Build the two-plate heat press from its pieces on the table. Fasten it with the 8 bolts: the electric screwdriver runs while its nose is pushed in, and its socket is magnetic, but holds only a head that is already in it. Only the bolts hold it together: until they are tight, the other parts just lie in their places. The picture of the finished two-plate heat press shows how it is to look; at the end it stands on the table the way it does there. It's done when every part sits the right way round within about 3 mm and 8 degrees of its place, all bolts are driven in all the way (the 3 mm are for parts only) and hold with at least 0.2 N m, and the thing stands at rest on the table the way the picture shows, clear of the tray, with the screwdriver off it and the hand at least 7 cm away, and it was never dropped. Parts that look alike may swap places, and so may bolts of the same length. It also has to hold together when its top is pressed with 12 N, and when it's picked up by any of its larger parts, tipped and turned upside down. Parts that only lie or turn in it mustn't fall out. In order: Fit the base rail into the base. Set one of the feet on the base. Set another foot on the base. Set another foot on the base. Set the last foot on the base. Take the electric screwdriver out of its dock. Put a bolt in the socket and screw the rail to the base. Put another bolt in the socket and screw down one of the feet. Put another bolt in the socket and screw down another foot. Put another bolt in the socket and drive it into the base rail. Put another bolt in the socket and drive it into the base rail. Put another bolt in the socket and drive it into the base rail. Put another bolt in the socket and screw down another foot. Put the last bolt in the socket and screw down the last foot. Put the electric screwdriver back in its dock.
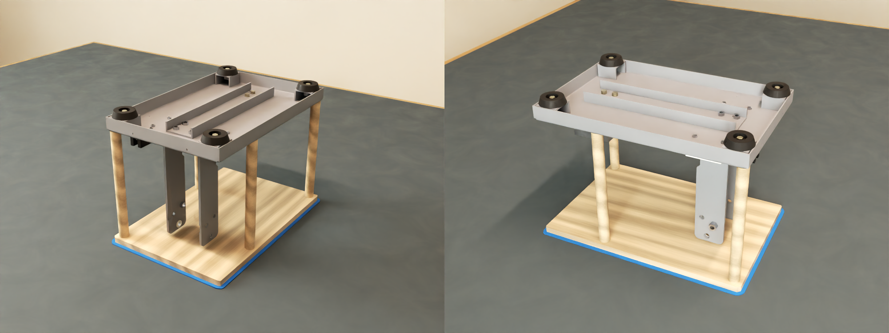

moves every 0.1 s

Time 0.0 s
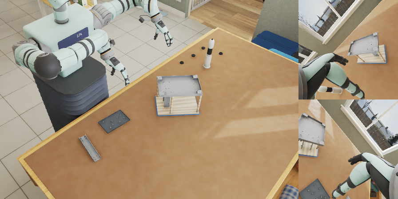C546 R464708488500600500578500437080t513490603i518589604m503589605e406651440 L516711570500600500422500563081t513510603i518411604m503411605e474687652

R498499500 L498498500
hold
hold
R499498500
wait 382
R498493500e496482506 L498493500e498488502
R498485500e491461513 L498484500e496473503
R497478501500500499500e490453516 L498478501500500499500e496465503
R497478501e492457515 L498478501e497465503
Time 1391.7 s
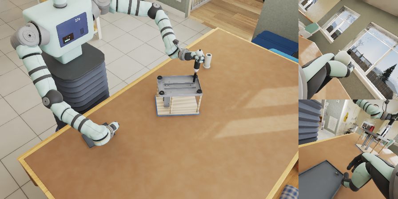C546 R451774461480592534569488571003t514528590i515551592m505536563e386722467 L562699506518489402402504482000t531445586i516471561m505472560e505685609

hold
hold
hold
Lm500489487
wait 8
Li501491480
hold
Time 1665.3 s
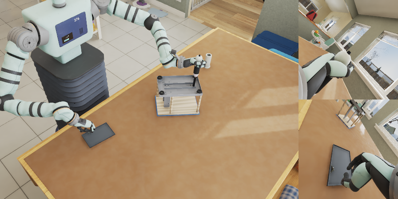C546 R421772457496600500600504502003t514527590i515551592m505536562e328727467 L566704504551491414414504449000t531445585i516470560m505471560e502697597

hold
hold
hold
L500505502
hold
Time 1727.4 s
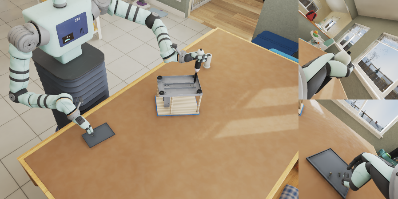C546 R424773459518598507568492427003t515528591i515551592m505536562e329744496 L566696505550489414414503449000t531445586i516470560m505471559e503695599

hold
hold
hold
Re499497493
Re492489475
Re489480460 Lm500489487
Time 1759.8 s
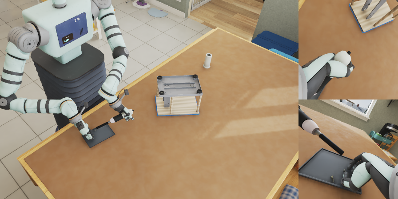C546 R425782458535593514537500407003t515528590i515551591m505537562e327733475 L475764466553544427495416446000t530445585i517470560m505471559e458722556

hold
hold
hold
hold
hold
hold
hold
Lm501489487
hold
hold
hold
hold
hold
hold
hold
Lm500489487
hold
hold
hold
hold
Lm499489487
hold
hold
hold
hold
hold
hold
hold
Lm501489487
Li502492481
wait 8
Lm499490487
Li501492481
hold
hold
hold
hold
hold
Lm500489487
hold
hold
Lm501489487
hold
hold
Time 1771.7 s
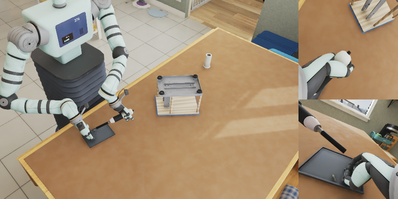C546 R426783458535593513538499408000t516534588i517545590m506537554e327733476 L475764466553544427495416446000t530445585i517470560m505471559e458722556

R500496501e501497496
R500492501501500500500
R500490501503500499500t500504499i500496499
R500490501505500497500 Li501492481m499489487
R501492501507500497500
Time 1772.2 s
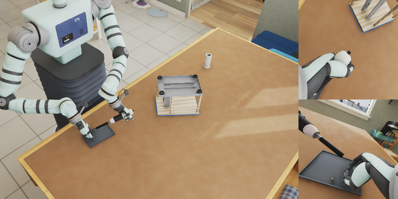C546 R426780459537591519538504408000t515534589i516545591m506538553e326731473 L475764466553544427495416446000t530445585i517470560m505471559e458722556

R500494501507499497500t500505498i501496498
R500494501507499497500
R501494501507500497500
R501495501507500497500i501495497
R500495501508500497500
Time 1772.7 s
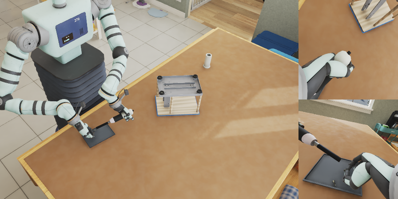C546 R426778459542585532539514409000t515534589i516545591m506538553e325728470 L475764466553544427495416446000t530445585i516470560m504471559e458722556

R500495501508499497500
R500495501507499496500 Lm501489487
R500495501507500497500
R500495501508500497500
R501494501508500497500
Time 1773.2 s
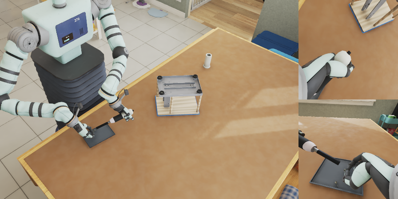C546 R427776459546578543541524412000t515534589i516545591m506538553e323724467 L475764466553544427495416446000t530445585i516470560m505471559e458722556

R501494501507500497500
R501495501507499497500
R500495501507499497500
R500495501507500497500t501505497
R500495501507500497500
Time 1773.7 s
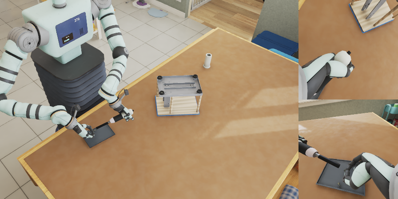C546 R427773459551567554543535417000t515534589i516545591m506538553e323720464 L475764466553544427495416446000t530445585i516470560m505471559e458722556

R500495502508500497500
R500495502508499496500e501490491
R501495501507499496500 Lm500490487
R502495501506500497500
R503495502505500498500
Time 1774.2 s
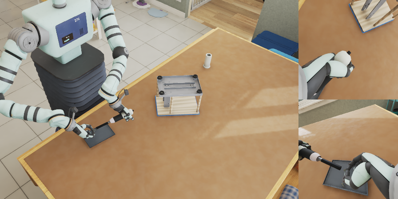C546 R428771459554557562546542422000t515534589i516544591m506538553e323716460 L475764466553544427495416446000t530445585i516470560m505471559e458722556

R504495503
R504496503 Lm499489487
R502498503500500500500
R500498502
R499498501
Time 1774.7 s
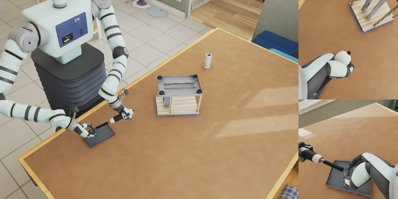C546 R430770460554555564546544423000t515534589i516544591m506538553e324716460 L475764466553544427495416446000t530445585i516470560m504471559e458722556

Li502492481
hold
Lm500489487
hold
R500498502 Lm501489487
R502498502
R503498503
R503498503
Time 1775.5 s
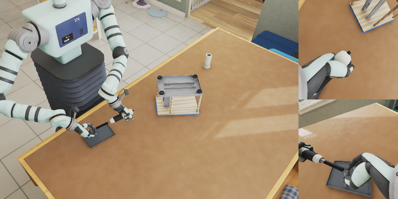C546 R430770460554555564546544423000t515534589i516544591m506538553e324717460 L475764466553544427495416446000t530445585i517470560m505471559e458722556

Rt502505497
R501499503
R500499503500500501500
R500499502498498504500
R500498502496496507500 Li501492481
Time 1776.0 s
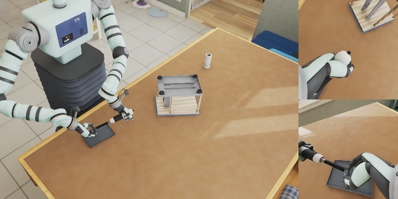C546 R430771461552557564546544423000t516534589i516544591m506538553e325717459 L475764466552544427495416446000t530445585i517470560m505471559e458722556

R501496501494494511500
R501496500492493513500
R501496500492493512500
R500496501495494509500
R500497501497497504500 Lm499489487
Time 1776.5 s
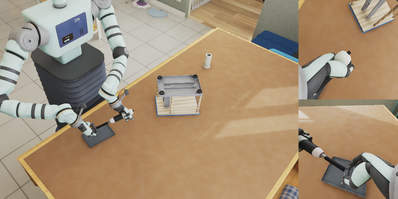C546 R430770460532572561546544423000t516534589i516544591m506538553e332713454 L475764466553544427495416446000t530445585i516470560m505471559e458722556

R499498502497500500500
R499498502494502498500
R500498502490503496500
R500499503486503495500
R500498503485504495500
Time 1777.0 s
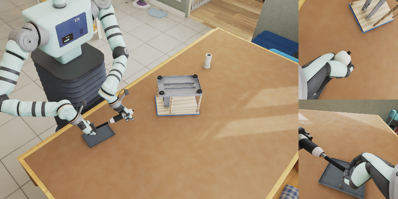C546 R430770460537579548545530416000t516534589i516544591m506538553e330716457 L475764466553544427495416446000t530445585i516470560m504471559e458722556

R499498503485505494500t500505498
R499498502484504494500 Lm501489487
R500499502484504494500
R500499503485505494500
R500499503485505494500e496518522
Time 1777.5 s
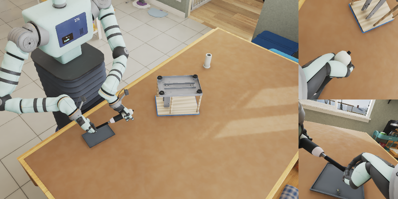C546 R430770460549585521539501408000t516534590i516544591m506538553e326727468 L475764466553544427495416446000t530445585i516470560m505471559e458722556

R500499503484504494500
R499499503484504494500
R499499502484505494500
R500499502485505494500
R500499502485504495500
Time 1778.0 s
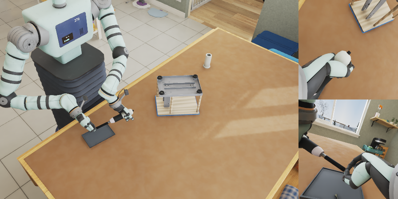C546 R431770460557582495531473409000t516535589i516544591m506538553e324735481 L475764466553544427495416446000t530445585i516470560m505471559e458722556

R500500502485504495500e502511518
R500499502488504498500
R501497502495504505500 Lm500489487
R501497502503502509500
R501497501510498508500
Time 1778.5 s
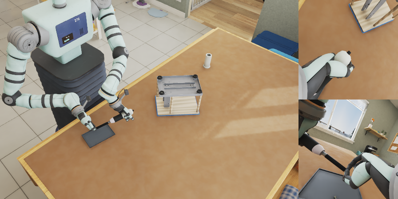C546 R431770460555581478526459413000t516535589i516544591m506538553e326739487 L476764466553544427495416446000t530445585i516470560m505471559e458722556

R500497500513496507500
R500497500515496506500t501505498
R500498500515496506500e504489479
R500497501515496506500t501504498
R500497500515496506500t499502499i500497499m500500501 Lm499489487
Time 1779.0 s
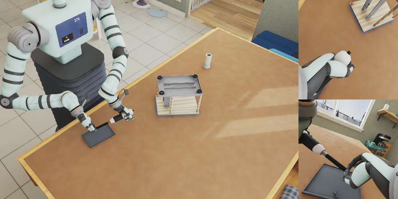C546 R431770460545589505536487408000t516535589i516544591m506538553e327735477 L475764466553544427495416446000t530445585i516470560m505471559e458722556

R501497500515495506500m500499502
R500497500515495506500m500499503
R500498500515496507500
R500498500515496507500t501503499i501497498
R501498500515496506500t501504498i501496497 Li502492481m500489487
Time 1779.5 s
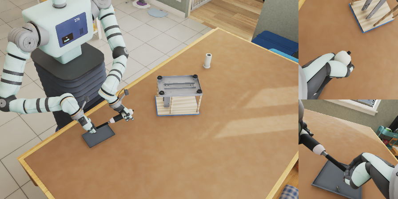C546 R430770460533588534543518412000t515535590i516544591m506537556e331728467 L475764466553544427495416446000t530445585i516470560m504471559e458722556

R501498500515496506500t501505498i501495497m500501499
R500499500515495506500t500503498i500497498e511484481
R500499500513496505500t500503499
R499498499509498504500i501496498 Lm501489487
R499498500505499502500t501504498
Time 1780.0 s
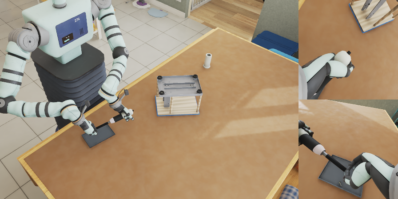C546 R430770460522579557546543422000t515535590i516544591m506538555e335721459 L475764466553544427495416446000t530445585i517470560m504471559e458722556

Rt501505497i501495497
Rt500503498i500497498
hold
Rm500499501
Li501492481
hold
Rm500500501
Lm500489487
hold
Rt500502499i500498499m500500502
Rt501500500i500500499
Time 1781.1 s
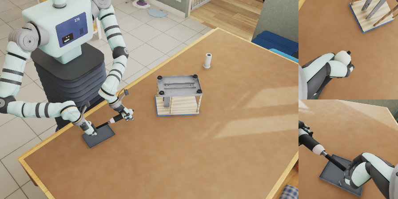C546 R430770460521579558546544423000t514535590i516544592m506537557e335721459 L475764466553544427495416446000t530445585i516470560m505471559e458722556

R499498501t500496500i499504500
R497498500t500493501i499507500m500500502
R495499499i499507501 Lm499489487
R492501498m500500502 L500494503
R491501497t500498500m500500502 L500490505e509497502
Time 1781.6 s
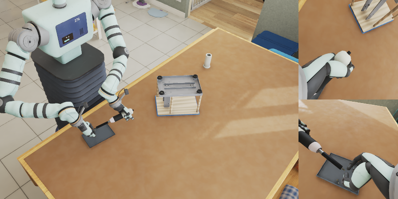C546 R428771459521579558546544423003t514528591i515551592m506537559e333720459 L475763467553544427495416446000t530445585i516470560m504471559e459722556

R496500498 L502483509
R502499500m500500502 L503477513e510502509
R505499502 L504474514
R504499502 L503475513m501489488
R503498502m500500501 L502479510
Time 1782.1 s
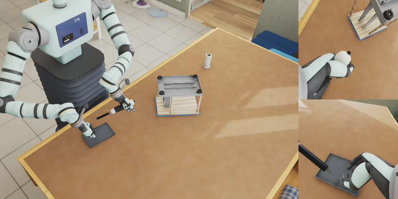C546 R429771459521579558546544423003t514528590i515551592m506537561e334720459 L477752473552544427495416446000t530445585i516470560m504471559e466722560

R502498501 L502485507
R501499501 L501491504
hold
hold
hold
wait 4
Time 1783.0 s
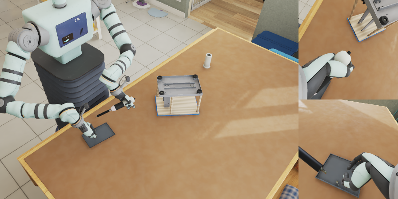C546 R429771459521579558546544423003t514528590i515551592m506537562e334721459 L477749474553544427495416446000t530445585i516470560m505471559e468721561

Lm500489487
hold
hold
hold
hold
hold
hold
hold
hold
hold
hold
Li502492481
hold
hold
hold
hold
hold
hold
hold
Li501492481
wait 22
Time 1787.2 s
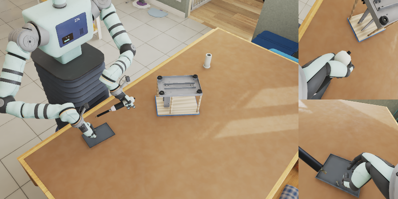C546 R429771459521579558546544423003t514528590i515551592m506537562e334721459 L477749474553544427495416446000t530445585i516470560m505471559e468721561

hold
hold
hold
hold
hold
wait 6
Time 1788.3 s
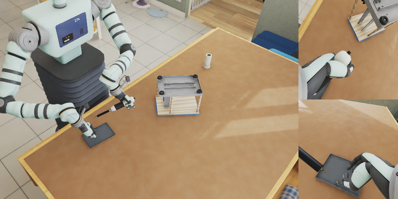C546 R429771459521579558546544423003t514528590i515551592m506537562e334721459 L477749474553544427495416446000t530445585i516470560m505471559e468721561

hold
hold
hold
hold
Lm500490487
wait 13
Li502492481
hold
hold
hold
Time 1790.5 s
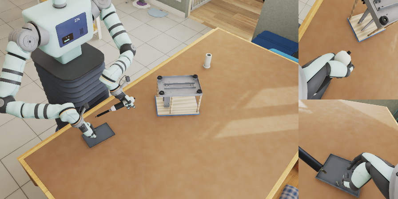C546 R429771459521579558546544423003t514528590i515551592m506537562e334721459 L477749474553544427495416446000t530445585i517470560m504471559e468721561

hold
hold
hold
hold
Li501492481
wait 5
Lm501489487
hold
hold
hold
hold
Lm500489487
hold
hold
hold
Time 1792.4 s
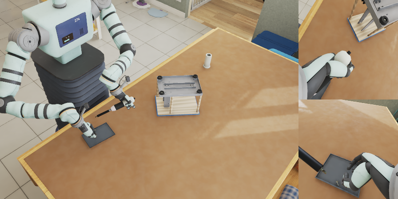C546 R429771459521579558546544423003t514528590i515551592m506537562e334721459 L477749474553544427495416446000t530445585i516470560m505471559e468721561

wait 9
Lm500489488
hold
hold
hold
hold
hold
hold
hold
hold
Lm499489487
hold
hold
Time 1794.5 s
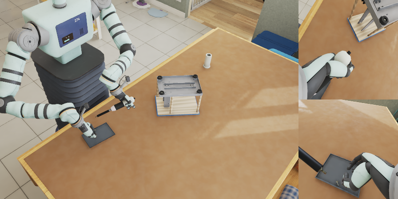C546 R429771459521579558546544423003t514528590i515551592m506537562e334721459 L477749474553544427495416446000t530445585i516470560m504471559e468721561

hold
hold
Lm501489487
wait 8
Li502492481
hold
hold
hold
hold
hold
hold
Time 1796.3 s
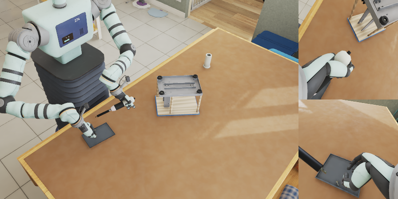C546 R429771459521579558546544423003t514528590i515551592m506537562e334721459 L477749474553544427495416446000t530445585i517470560m505471559e468721561

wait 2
L500497502i501492481
L505496504
L511494506
L515483509500501498500
L516468510501502494500
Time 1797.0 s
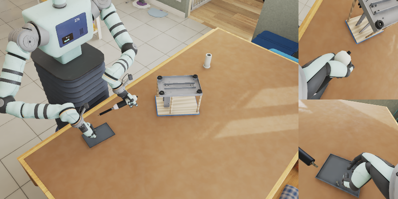C546 R429771459521579558546544423003t514528590i515551592m506537562e334721459 L481746476553543427493416446000t530445585i516470560m505471559e472720563

L514456508502502491500
L510449506503502488500
R499498501497497500500 L509446505503503487500e516472492
R499498502494493500500 L509446505503503488500e512474493
R499498502491490500500 L509446505503502488500
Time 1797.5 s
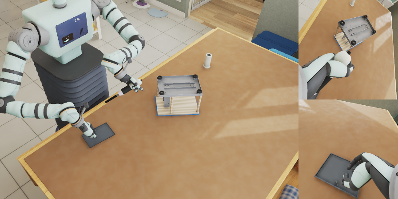C546 R429771459518581555550541423003t514528590i515551592m506537562e334720459 L488720479557535425473422443000t530445585i516470560m505471559e482706561

R499498503489488500500 L509446506503502487500
R498498503488488500500 L509446507503503487500
R498498503488488500500 L509446507503503487500
R497498503489488501500 L515449510503503486500
R497498502489488501500 L524455514503503486500
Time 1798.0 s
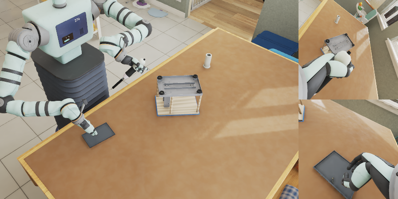C546 R428772459507592540567525430003t514528590i515551592m506537562e334719458 L494692482560524424451436442000t530445585i516470560m505471559e491682561

R498499503488487500500 L534470519504503486500e518484524
R499499504488487500500 L543486523504503486500
R498499503488487501500 L547495525503503487500
R498499503489488501500 L547498526502503487500e515519539
R498499503489488500500 L546499526502503487500
